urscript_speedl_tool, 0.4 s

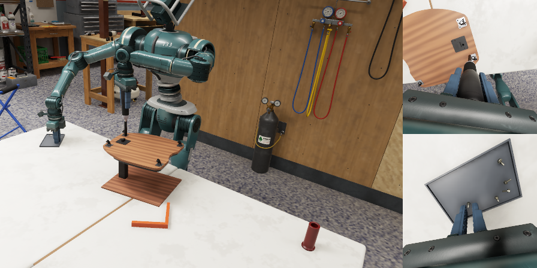R -682 793 1511, 0 100 0, 4 0 100, 12. L -278 473 1285, 1 100 -1, -61 1 79, 35. Base. Camera 808, 4 41 91, 100 -10 0

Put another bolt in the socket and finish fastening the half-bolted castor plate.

speedl(in_tool([0.000, 0.000, 0.002, 0.00, 0.00, 0.02]), a=5) # right
rq_move(255) # right
speedl(in_tool([0.000, 0.000, 0.000, 0.00, 0.00, 0.00]), a=5) # left
rq_move(208) # left
set_base([0.000, 0.000, 0.000])
